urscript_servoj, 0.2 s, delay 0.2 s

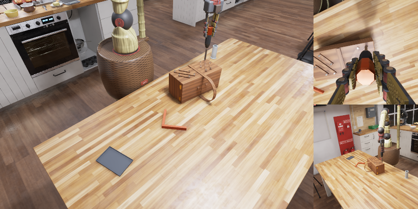R joints -37 2 24 95 0 58 58, 443 315 1097, -1 -1 -100, 35 94 -1, 32. Torso joints 225. Base. Camera 1090 -684 1587, -55 49 -67, 68 73 -2
servoj([-0.6524, 0.0381, 0.4259, 1.6658, 0.0017, 1.0188, 1.0043])
rq_move(194)
set_torso([0.225])
set_base([0.000, 0.000, 0.0000])

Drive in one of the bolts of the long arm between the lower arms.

servoj([-0.6514, 0.0425, 0.4295, 1.6669, 0.0028, 1.0142, 1.0026])
rq_move(255)
